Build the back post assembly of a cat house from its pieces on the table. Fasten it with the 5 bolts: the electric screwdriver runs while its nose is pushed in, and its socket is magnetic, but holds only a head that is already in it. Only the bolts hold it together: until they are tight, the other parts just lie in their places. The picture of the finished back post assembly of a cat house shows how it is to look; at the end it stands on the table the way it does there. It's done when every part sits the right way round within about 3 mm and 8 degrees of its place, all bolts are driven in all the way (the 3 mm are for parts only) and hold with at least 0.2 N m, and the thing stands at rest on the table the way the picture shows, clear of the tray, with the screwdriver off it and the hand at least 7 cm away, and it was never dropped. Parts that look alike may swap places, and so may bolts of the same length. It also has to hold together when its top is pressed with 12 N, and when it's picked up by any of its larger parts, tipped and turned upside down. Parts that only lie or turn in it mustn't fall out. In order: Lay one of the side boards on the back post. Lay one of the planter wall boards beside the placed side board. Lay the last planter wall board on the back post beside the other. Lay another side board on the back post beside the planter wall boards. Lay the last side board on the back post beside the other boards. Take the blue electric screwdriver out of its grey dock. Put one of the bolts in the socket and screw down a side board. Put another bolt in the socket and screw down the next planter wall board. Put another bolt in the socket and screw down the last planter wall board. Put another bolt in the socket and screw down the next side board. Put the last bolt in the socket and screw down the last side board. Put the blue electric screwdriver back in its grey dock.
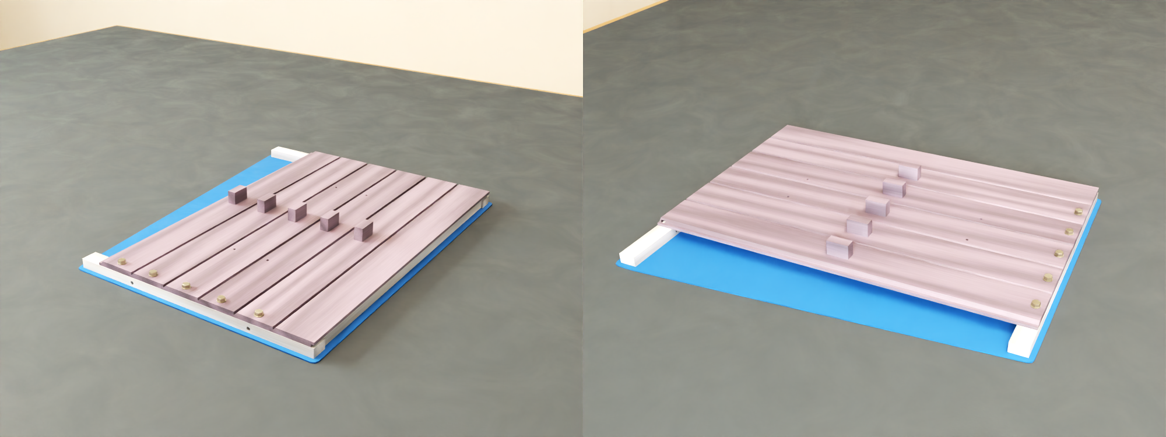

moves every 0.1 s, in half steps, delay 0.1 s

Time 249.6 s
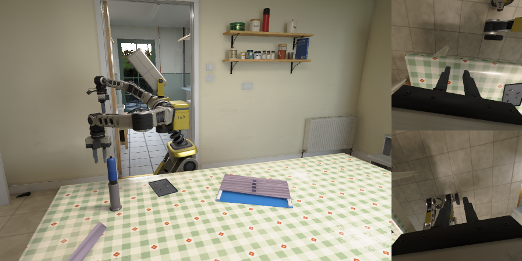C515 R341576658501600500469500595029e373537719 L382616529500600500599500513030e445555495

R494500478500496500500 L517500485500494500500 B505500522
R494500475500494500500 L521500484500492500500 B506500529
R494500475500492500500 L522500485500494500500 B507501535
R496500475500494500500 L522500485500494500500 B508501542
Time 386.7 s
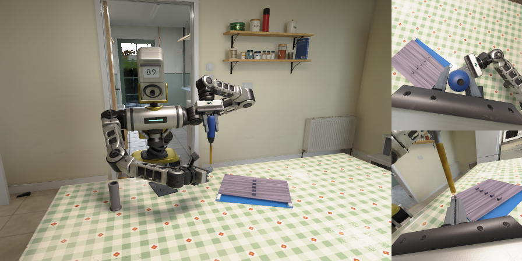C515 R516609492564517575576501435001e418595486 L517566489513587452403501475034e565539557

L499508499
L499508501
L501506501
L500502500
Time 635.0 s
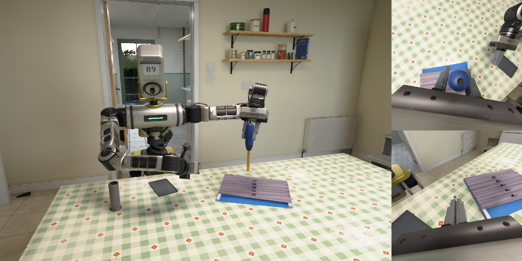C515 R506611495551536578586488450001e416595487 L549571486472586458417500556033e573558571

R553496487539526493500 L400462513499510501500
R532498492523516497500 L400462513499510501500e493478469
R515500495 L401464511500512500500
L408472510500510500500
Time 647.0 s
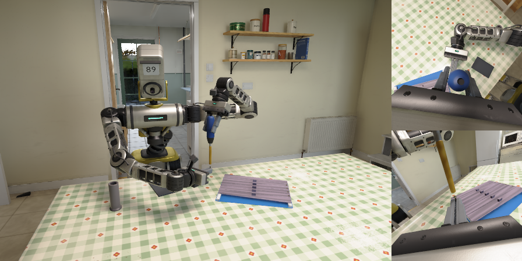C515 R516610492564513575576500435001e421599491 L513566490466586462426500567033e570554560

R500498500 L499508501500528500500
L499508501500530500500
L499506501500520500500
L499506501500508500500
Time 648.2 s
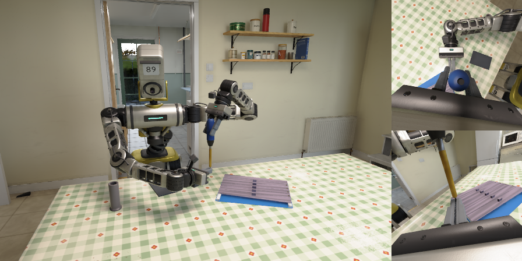C515 R516610492564513575576500435001e421599491 L513569490458586471443500582033e570557559

L500502497500504500500
L501502499499506501500
L501502501499510501500
L500500503500514500500
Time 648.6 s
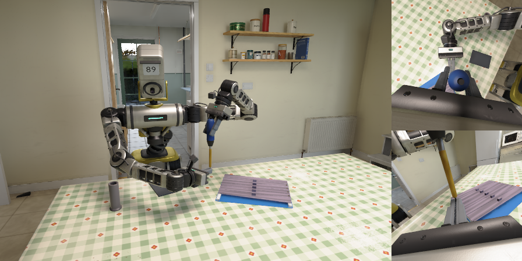C515 R516611492564513575576500435001e421599491 L513569490457586472445500584033e570557558

L497500503499516499500
L497500503499516499500e497496497
L499500501500514500500
L500498500499514501500
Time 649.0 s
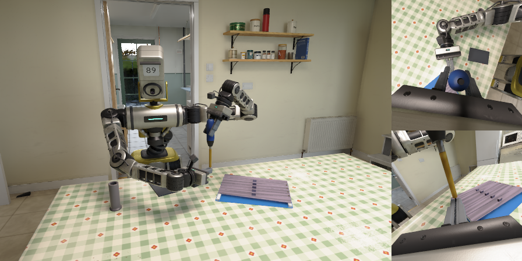C515 R516611493564513575576499435001e420600491 L512569490455586477455500590033e570557557

hold
L499500501500504500500
hold
hold
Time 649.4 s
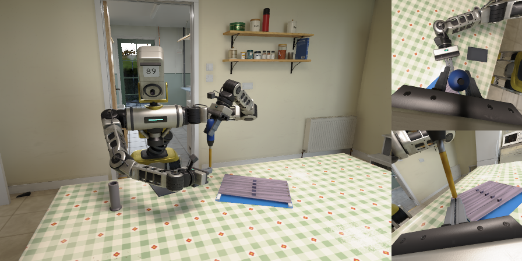C515 R516610492564513575576499435001e420600490 L512569491453586480460500592033e569557557

L500498500
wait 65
R500502500500500500514
R500502500500500500510
hold
hold
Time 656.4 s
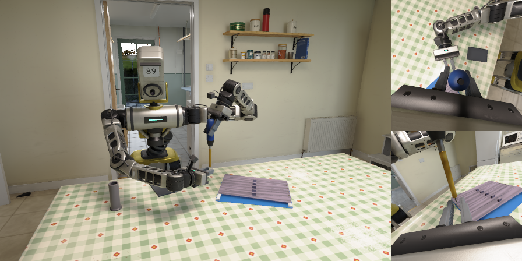C515 R516610492564513575576500435011e420600490 L512569490453586480460500592033e569557556

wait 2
R499498499 L500496500
R491498489 L503486500
R478496479500500500505 L510478498500498500500
R451492473495502506500 L537486490500490500500
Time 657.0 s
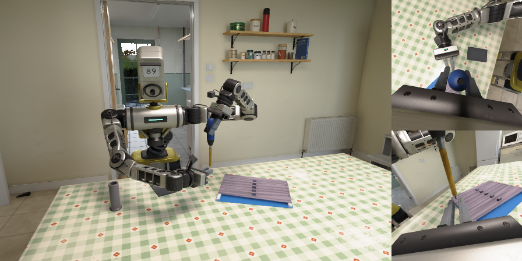C515 R515610491564513575576500435014e420600490 L513567490453586480460500592033e569556556

R426486474490504513500 L567502484500482500500
R406484483486504517500 L590516480500478500500
R398484492485506519500 L598522480500476500500
R394484493484506520500 L601522480500476500500
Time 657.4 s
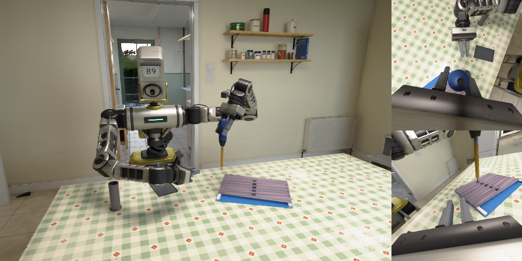C515 R498607486565525572574502433016e404600485 L528569487456586474449500586033e570557560

R394482490485506522505 L601522480499476499500
R395484489484506523500 L601522480499476499500
R394484490484506523505 L600522479500476500500
R392484489484506523500 L600522479500476500500
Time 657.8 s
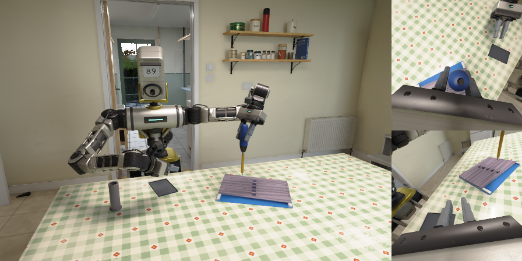C515 R475604484563544564569505428023e381596482 L550574482461586466434500575033e572560565

R392482486484504523500 L601522477500476500500
R392484486484504523500 L601522477500474500500e497496492
R391486488482506522504e419456522 L600522476500474500500
R388490488482506522500 L600518476499476499500
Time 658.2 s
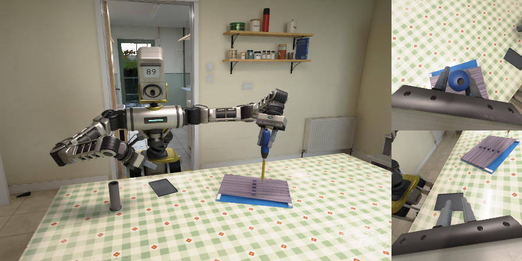C515 R449601482556564553564507424027e358586486 L575580477468586459420499560033e571560563

R388492488484506523500 L597518479500476497500
R389498486484506523500 L590526478500478497500
R392498486484506523500 L576528478499480499500
R392502486484506523500 L552536486500486500500
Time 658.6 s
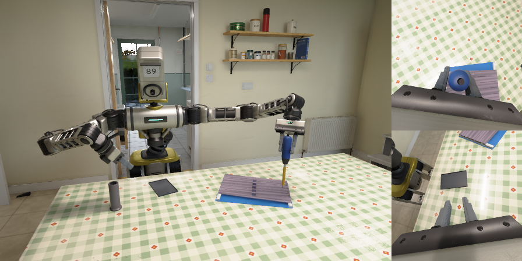C515 R429600479548577543559507420027e346580492 L592584473475586455412500548033e570559558

R389504486484506523505 L528540494500492500500
R386508486484506523500 L510536495
R386512489484506523500 L501526499
R386512489484506523500 L500514500
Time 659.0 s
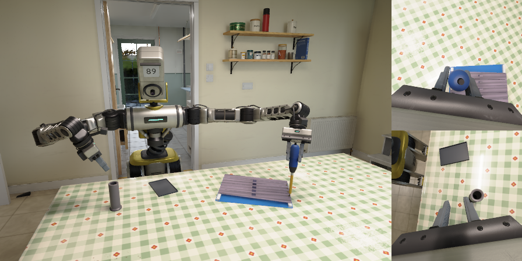C515 R405601477536588530554507416032e333574503 L598593472478586454410500543033e569561555

R386512489482506525500
R385512488482506525500
R385514488484506523500
R385516488484508523503
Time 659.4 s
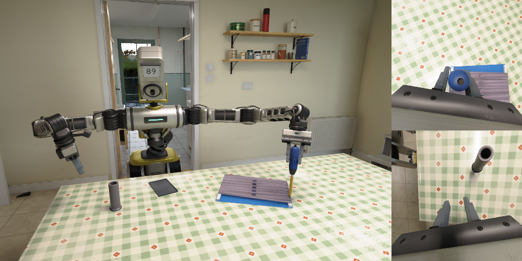C515 R377604474520597516548504413032e323567520 L598594472477586454410500543033e569562555

R388518488482508522500
R394516490482506522494
R404514492485506522500
R428510492491504516500
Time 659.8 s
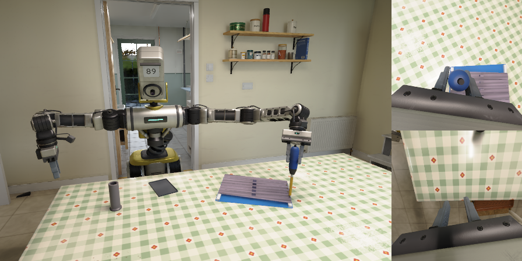C515 R357607472506600504544501410029e319562531 L598594472477586454410500543033e569562555

R455508496493502510500
R479504499
R494500500
hold
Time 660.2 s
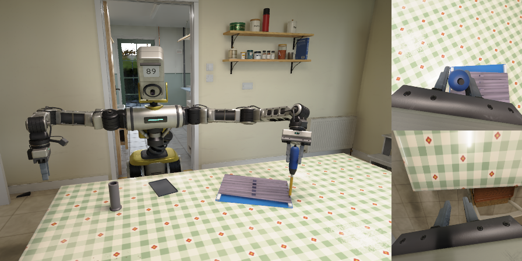C515 R348608471500600500542500409029e318559536 L598594472478586454410500543033e569562555

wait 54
L500500500
L499504499
L500508497
L501508499
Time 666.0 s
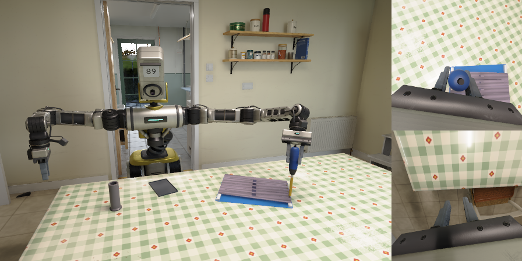C515 R349608471500600500542500409029e318559536 L598595471478586454410500543033e569563555

L500506500
L500504500
L499502501
L497500503
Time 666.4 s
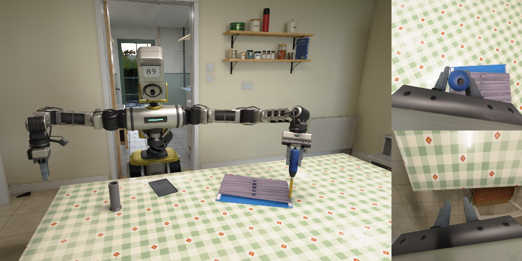C515 R349608471500600500542500409029e318559536 L598596471478586454410500543033e569563555

L497500506
hold
L497500503
L500502500
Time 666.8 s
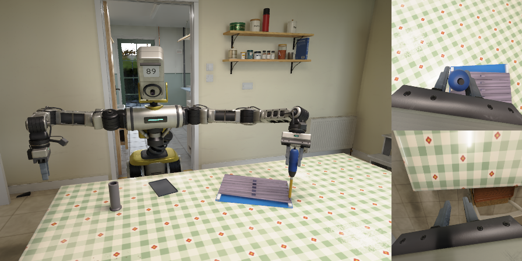C515 R349608471500600500542500409029e318559536 L598597472478586453410500543033e570564556

L501504499
L500502497
hold
L500496500
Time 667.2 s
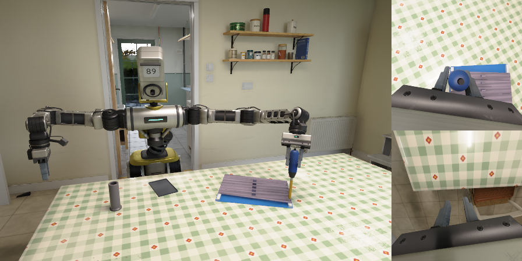C515 R349608471500600500542500409029e318559536 L598598471477586454410500543033e570564556

hold
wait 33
L500504500
L500508500
L500508500
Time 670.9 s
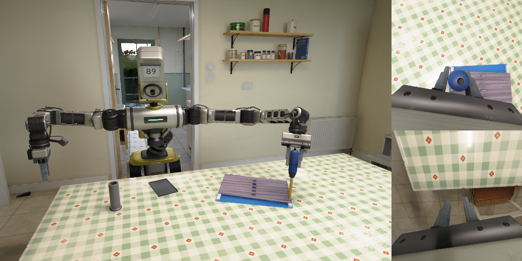C515 R348608471500600500542500409029e318559536 L598598471478586454410500543033e570564555

L500508500
L500510500
L500510500
L500510500
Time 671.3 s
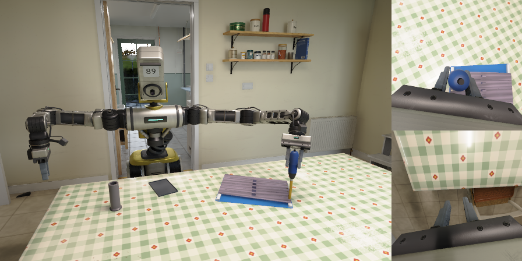C515 R348608471500600500542500409029e318559536 L598599471478586454410500543033e570564556

hold
hold
hold
hold
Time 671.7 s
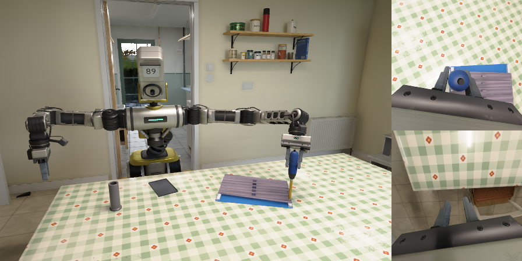C515 R348608471500600500542500409029e318559536 L598599471478586454410500543033e570564556

hold
hold
L500510497
hold
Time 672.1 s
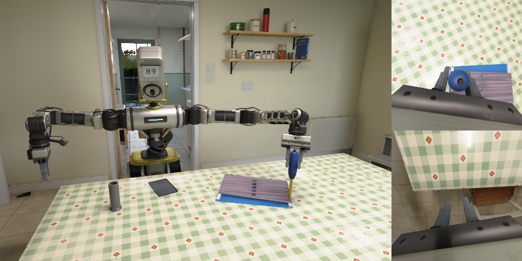C515 R348608471500600500542500409029e318559536 L598599471478586454410500543033e570564556

L499510499
hold
hold
hold
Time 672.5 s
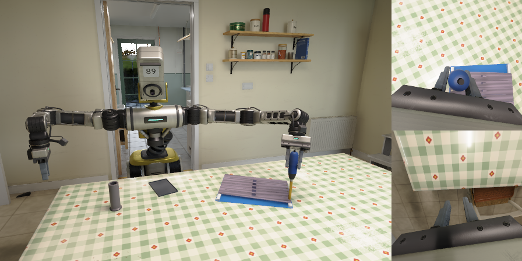C515 R348608471500600500542500409029e318559536 L598599471478586454410500543033e570565556

hold
L501510499
hold
hold
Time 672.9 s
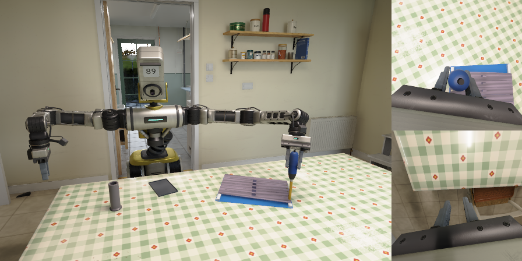C515 R348608471500600500542500409029e318559536 L598600471478586454410500543033e570565556

hold
hold
L500510500
hold
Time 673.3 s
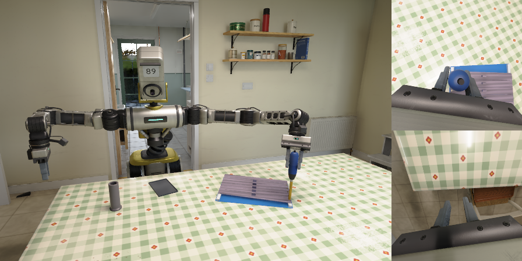C515 R348608471500600500542500409029e318559536 L598600471478586454410500543033e570565556

hold
L500510497
hold
hold
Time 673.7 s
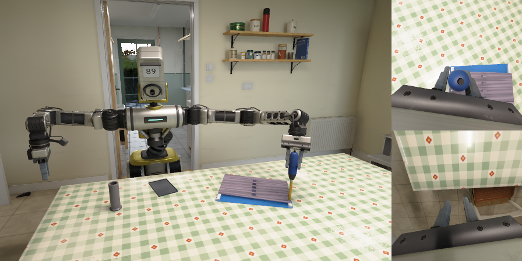C515 R348608471500600500542500409029e318559536 L598600471478586454410500543033e570565556

hold
hold
hold
hold
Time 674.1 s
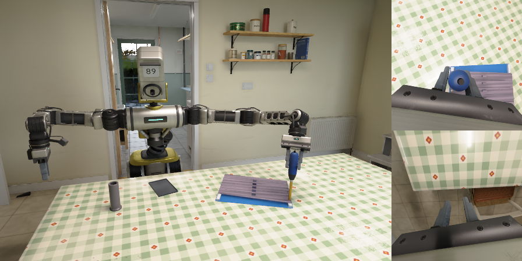C515 R348608471500600500542500409029e318559536 L598600471478586454410500543033e570565555

L500508500
hold
hold
hold
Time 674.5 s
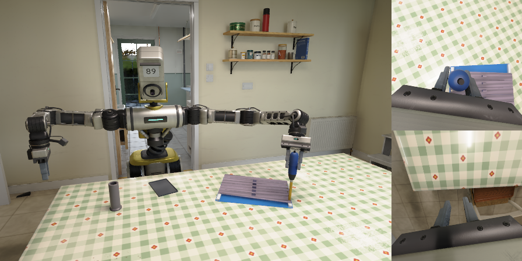C515 R348608471500600500542500409029e318559536 L598600471478586454410500543033e570565556

hold
hold
hold
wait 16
L500506500500498500500
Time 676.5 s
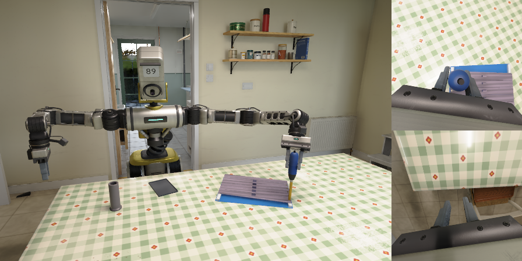C515 R348608471500600500542500409029e318559536 L598600471478586454410500543033e570565556

L501502499500494500500
L501498499500494500500
L500498500500496500500
L500496500
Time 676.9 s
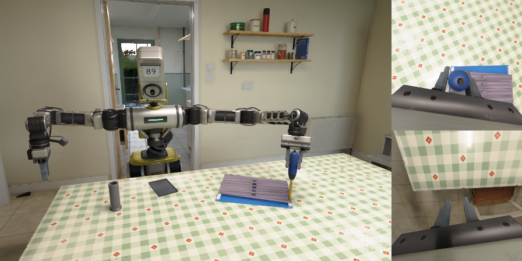C515 R348608471500600500542500409029e318559536 L598600471479586453408500540033e570565557

L500494500
L500490500
L500488500
L500488500
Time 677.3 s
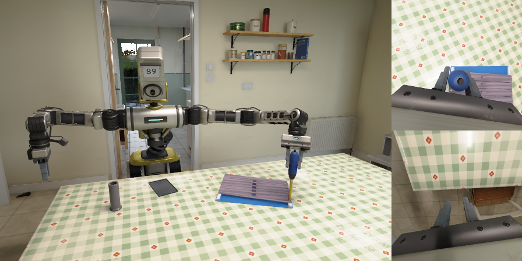C515 R349608471500600500542500409029e318559536 L598599471479586453408500540033e570565557

hold
hold
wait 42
L499496501
L499486501
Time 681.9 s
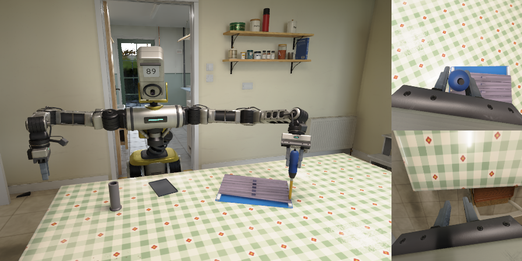C515 R349608471500600500542500409029e318559536 L598598471479586453408500540033e570564557

L499474501
L484458499
L463444498
L435448496500502500500
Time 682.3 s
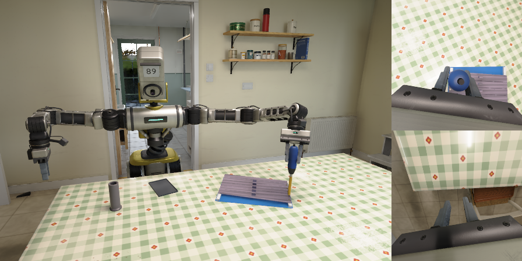C515 R349608471500600500542500409029e318559536 L595592471480586453408500540033e570563557

L411468496500504500500
L398482494500504500500
L394484496500504500500
L394486496499504501500
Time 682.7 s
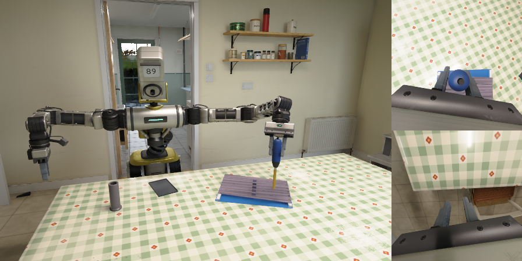C515 R349608471500600500542500409029e318559536 L574585470479586454409501542033e571562562

L395488497500504503500
L397488499501506501500
L397484496500506500500
L397484496
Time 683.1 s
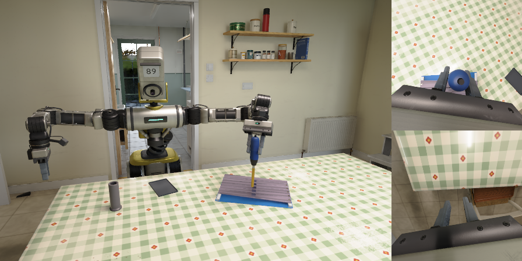C515 R349608471500600500542500409029e318559536 L554583470477586454411500545033e571562562

L397486496500504500500
L395488497
L397490496500504500500e489486465
Re500506500 L399490496499504501500
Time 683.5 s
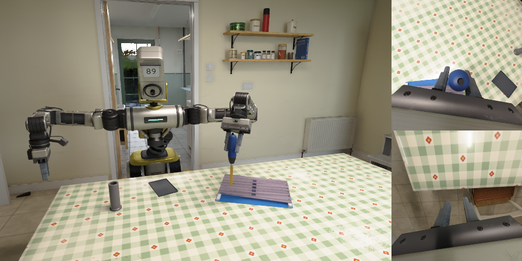C515 R349608471500600500542500409029e318559536 L532580469477586455412500547033e570560557

L399488496499506501500e482484455
Re500508500 L399488496
L397482496500504500500e470476444
L395488495
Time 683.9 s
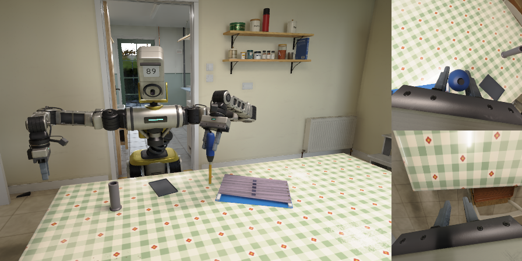C515 R348608471500600500542500409029e318559536 L510578468475586455413500550033e566557547

L394484493500504500500
L395488495500506500500
L395486495
L395488495499504501500
